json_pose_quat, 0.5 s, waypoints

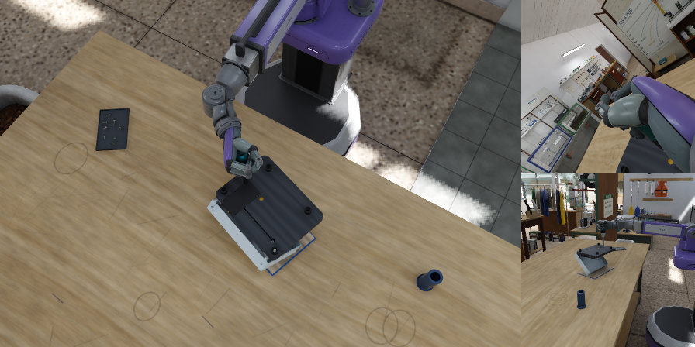R 670 251 342, -3 100 -1, 100 3 6, 0, tips 36 65 102, 18 32 74, 6 29 74, -8 26 69, -20 28 71. Base. Camera 1023 477 1300, -33 -22 -92, -53 85 -2
{"arm": {"position": [0.670, 0.251, 0.342], "rotation": [0.491, -0.479, -0.526, -0.504], "gripper": 0.000, "thumb": [0.036, 0.065, 0.102], "index": [0.018, 0.032, 0.074], "middle": [0.006, 0.029, 0.074], "ring": [-0.008, 0.026, 0.069], "little": [-0.020, 0.028, 0.071]}, "base": [0.000, 0.000, 0.000]}

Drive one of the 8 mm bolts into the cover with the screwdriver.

{"arm": {"position": [0.670, 0.250, 0.357], "rotation": [0.490, -0.479, -0.525, -0.504], "thumb": [0.034, 0.066, 0.102], "index": [0.019, 0.031, 0.073], "ring": [-0.009, 0.028, 0.053], "little": [-0.017, 0.026, 0.047]}}
